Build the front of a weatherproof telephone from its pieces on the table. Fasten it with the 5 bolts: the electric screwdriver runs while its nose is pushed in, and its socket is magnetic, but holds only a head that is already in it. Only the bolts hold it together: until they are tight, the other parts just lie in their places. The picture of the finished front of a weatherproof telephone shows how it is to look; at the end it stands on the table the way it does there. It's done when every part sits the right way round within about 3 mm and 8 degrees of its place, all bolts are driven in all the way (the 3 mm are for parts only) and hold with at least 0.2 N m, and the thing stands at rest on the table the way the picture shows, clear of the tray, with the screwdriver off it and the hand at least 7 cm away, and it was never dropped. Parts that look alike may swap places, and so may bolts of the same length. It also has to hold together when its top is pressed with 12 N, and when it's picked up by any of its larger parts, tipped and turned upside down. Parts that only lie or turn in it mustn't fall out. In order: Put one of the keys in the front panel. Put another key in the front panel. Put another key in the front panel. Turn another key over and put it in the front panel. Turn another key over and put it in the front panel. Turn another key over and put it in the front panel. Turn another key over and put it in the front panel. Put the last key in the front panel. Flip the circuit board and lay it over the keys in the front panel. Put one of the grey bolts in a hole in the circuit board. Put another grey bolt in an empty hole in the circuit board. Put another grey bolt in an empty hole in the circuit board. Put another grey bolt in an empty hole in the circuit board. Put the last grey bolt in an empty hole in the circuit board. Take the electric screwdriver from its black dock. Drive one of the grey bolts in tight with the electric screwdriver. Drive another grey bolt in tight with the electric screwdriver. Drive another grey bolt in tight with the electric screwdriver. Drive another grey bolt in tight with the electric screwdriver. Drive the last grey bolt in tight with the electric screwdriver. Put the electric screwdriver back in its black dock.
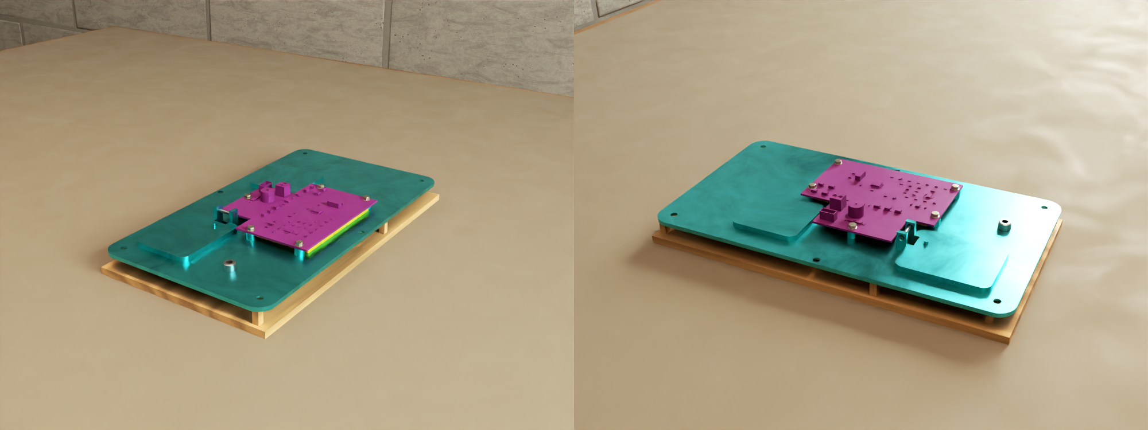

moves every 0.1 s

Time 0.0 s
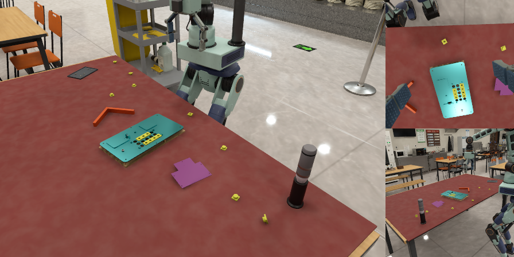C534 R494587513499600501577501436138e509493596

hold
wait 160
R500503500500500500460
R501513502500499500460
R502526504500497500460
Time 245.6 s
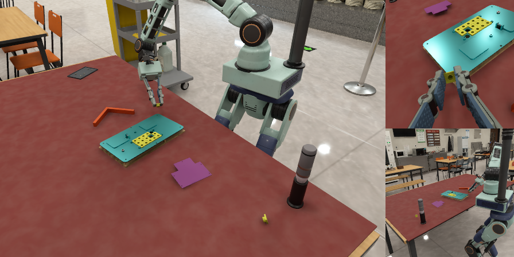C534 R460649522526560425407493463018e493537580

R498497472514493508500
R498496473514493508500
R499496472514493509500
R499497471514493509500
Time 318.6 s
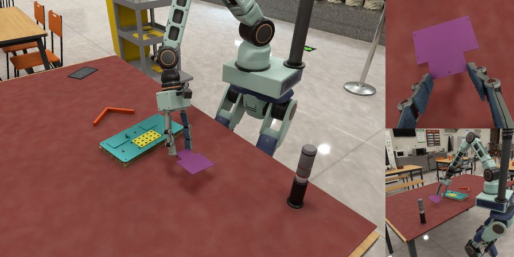C534 R488644436513587453440469426065e508514516

R499497489492487510500
R500497489492488510500
R500497489492488510500
R500497489493488510500
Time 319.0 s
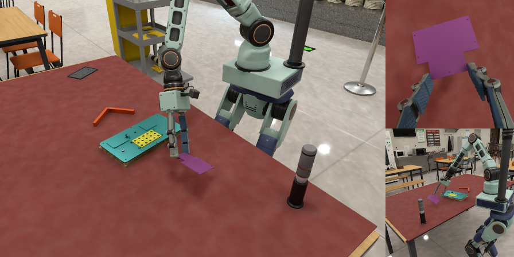C534 R488642431509583446461453421065e502517522

R501497488493488510500
R501497488492488510500
R500497489492488510500
R500497489492488511500
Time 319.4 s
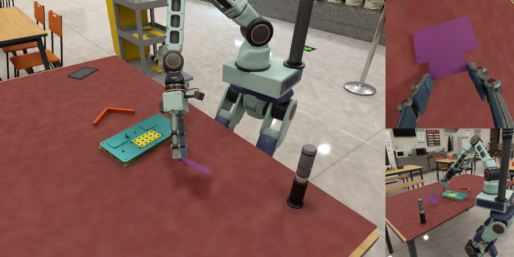C534 R489641426507578438484440422065e495522529

R500497488493488511500
R500496487493488511500
R500496487493489512500
R501496488493490512500
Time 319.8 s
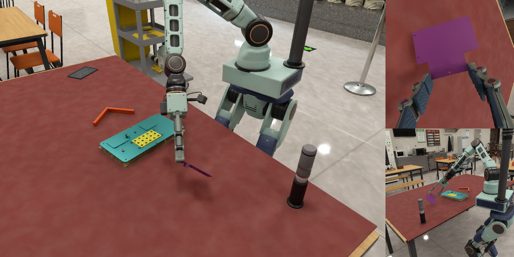C534 R489639420505572431510431428065e489529533

R501497488493490512500
R499498488493490513500
R500498488494489513500
R501497488494490513500
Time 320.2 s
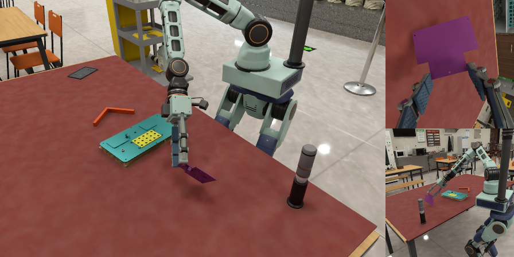C534 R490638415503566425535429438065e484536536

R501497489494491514500
R502497489494491514500
R502497489494491514500
R501497489494492514500
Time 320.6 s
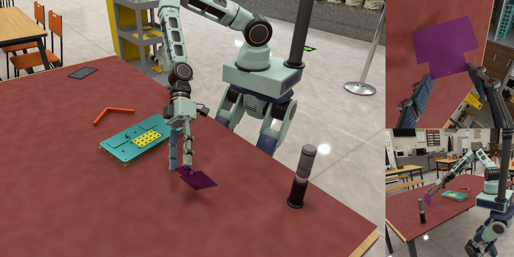C534 R490637410500559420557434451065e481542536

R501497490494492514500
R501497489494492515500
R501498488494493515500
R502498489494493515500
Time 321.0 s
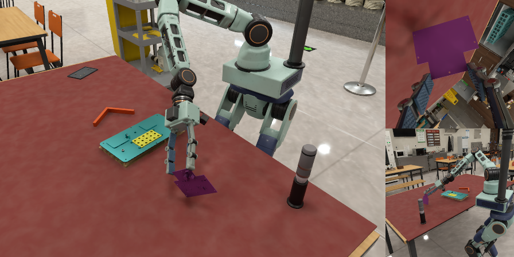C534 R491636406497552414576446464065e479547535

R502498490494493515500
R502498489494493515500
R501497489495493515500
R500497489495493515500
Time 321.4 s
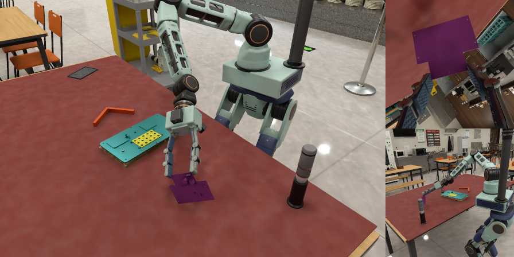C534 R492635401495543410590463478065e477552533

R501497489494493515500
R502498489494493515500
R501498488494493515500
R501498489495493515500
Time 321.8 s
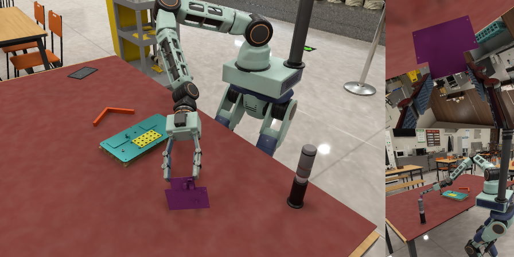C534 R492635396496534406598484490065e475558530

R501502490495493514500
R501508491495494512500
R501514493496496509500
R501516497
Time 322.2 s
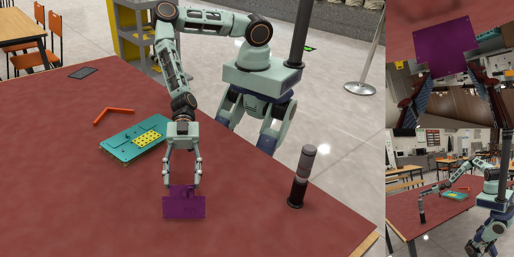C534 R492639392499528404600500499065e474566528

R500513499500500501500
R500506500
hold
hold
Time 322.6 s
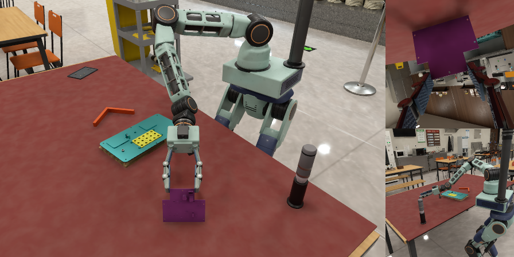C534 R492641392498528404600500498065e474569527

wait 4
R500500501
R499503509e498505510
R499508519501499501500
R499512524506499500500
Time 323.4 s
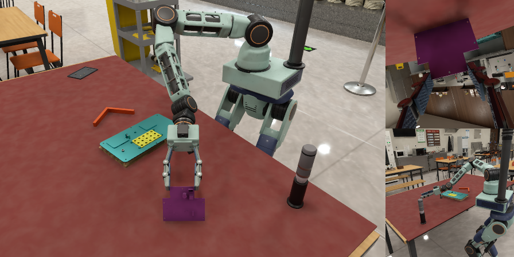C534 R492643397499528404600500499065e473570531

R499514524512500500500
R500514518515500501500
R500514513516500500500
R500514509517500500500
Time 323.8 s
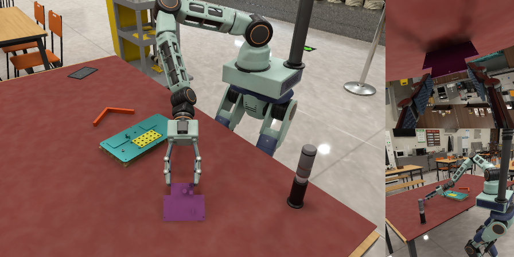C534 R492649405499546411600500499065e476556529

R501513507517500500500
R501512505517500500500
R500511504517500501500
R500511503516500501500
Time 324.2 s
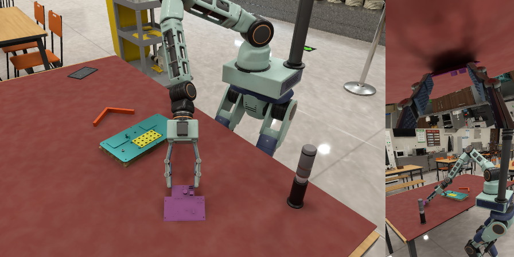C534 R492654408499566425600501499065e486541517

R500511502516500500500
R500512502515500500500
R500512501513500501500
R500511501511500501500
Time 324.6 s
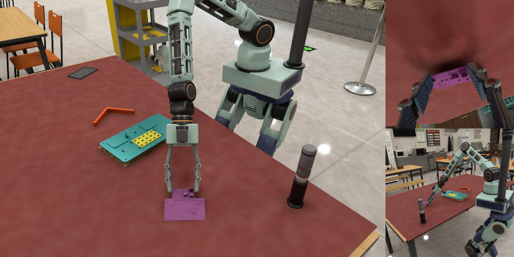C534 R492659409499581441600501500065e496534505

R500509501509500500500
R500505501506500500500
hold
R500500500
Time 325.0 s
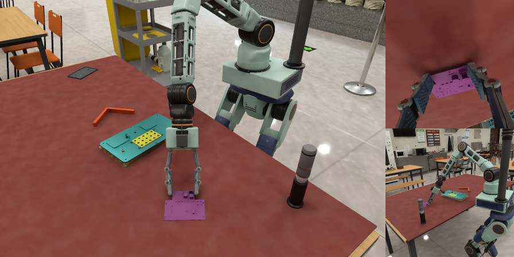C534 R492661409499586448600501500065e500533499

hold
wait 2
R500500500500500500514
R500500500500500500511
hold
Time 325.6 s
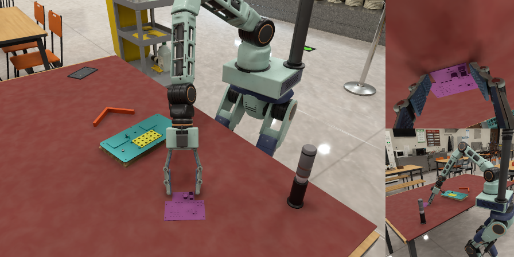C534 R492661409499586448600501500080e500533499

hold
R499496500
R499487500
R500481500
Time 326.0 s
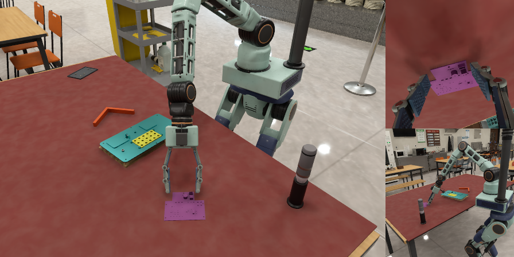C534 R492658409499586448600501500076e500531500

R500480500
R500485499
R500493499
hold
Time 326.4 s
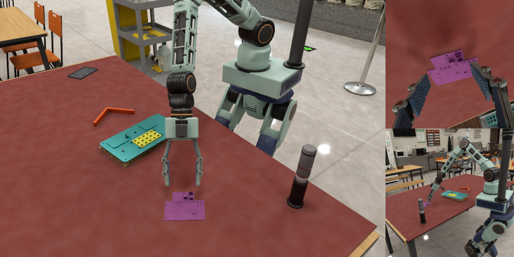C534 R492652409499586448600501500076e502527502

hold
hold
hold
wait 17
R500495500500502500460
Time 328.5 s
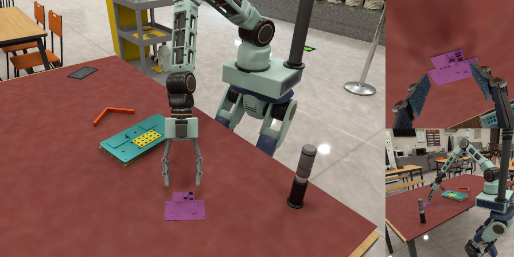C534 R492652409499586448600501499076e502527502

R500486501501503500460
R501485500502506498460
R501492499504512497461
R501498498505515496500
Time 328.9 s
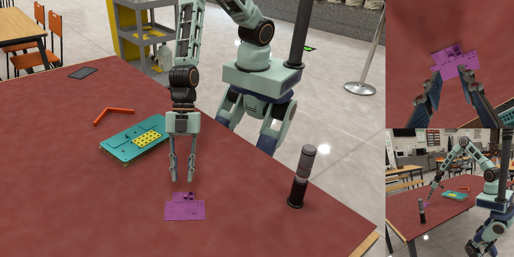C534 R492647409495588452599498486024e509522500

R502499497504515496500
R500500498505516496500
R500500498505516496500
R501500498505516496500
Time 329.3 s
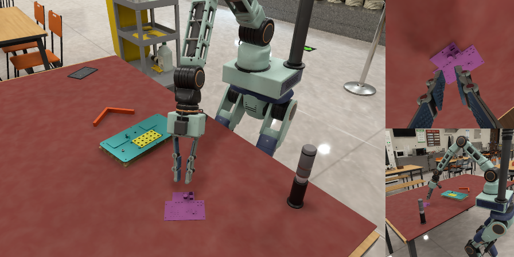C534 R492647408491591460592493462021e519520493

R500500498505516496500
R501501497504516496500
R501501497504516496500
R501500498505515496500
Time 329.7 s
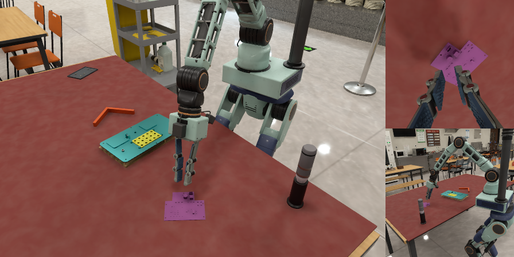C534 R493647406489594469580490440021e527521486

R501499498505515496500
R501500498505515497500
R501500498505516496500
R501501498505516496500
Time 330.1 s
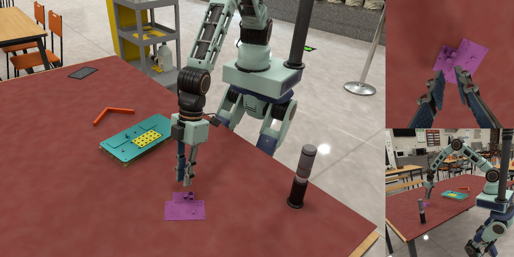C534 R493647405489597479563491422021e533523480

R499501498504516496500
R499500497504516496500
R499500498505515496500
R499500498505515496500
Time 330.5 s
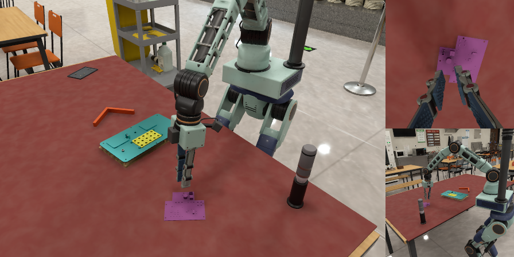C534 R493647404491599489542494409021e536528475

R500501499504516496500
R500501499504516496500
R500501498505516496500
R500501497505515496500
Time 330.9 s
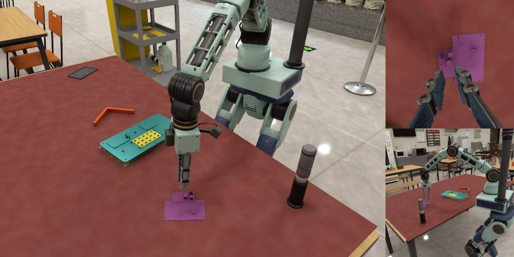C534 R492647403495600498518498402021e536533471

R500501498504515496500
R499505499503512497500
R498511499502507498500
R498513499501503499500
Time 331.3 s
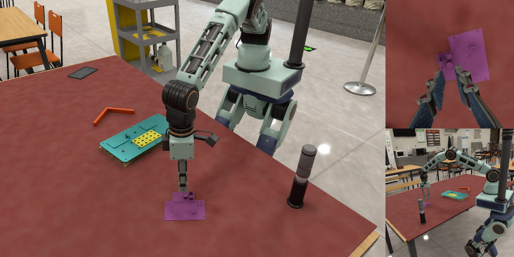C534 R492651402500600503503503400021e534540468

hold
hold
hold
hold
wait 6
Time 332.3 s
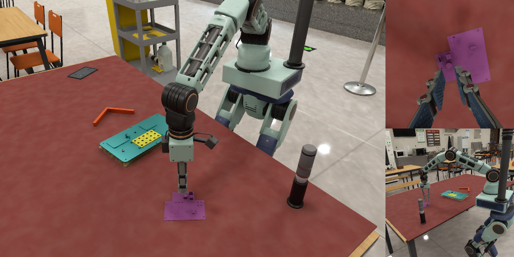C534 R492651402500600502503502400021e534541467

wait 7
R501504500
R501510500
R501515500
R500517500
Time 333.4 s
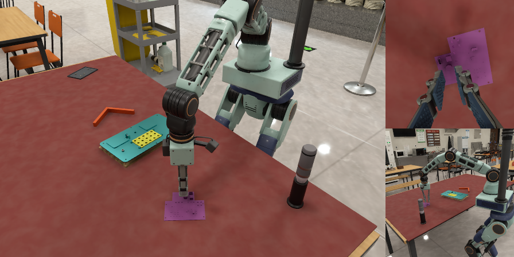C534 R492655402500600503503503400021e534543466

R500514500
R500510501
R500506501
R500504500
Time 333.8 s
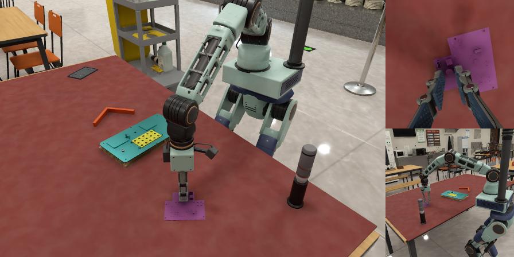C534 R492660402500600502503502400021e533545465

hold
hold
R500500500500500500486
hold
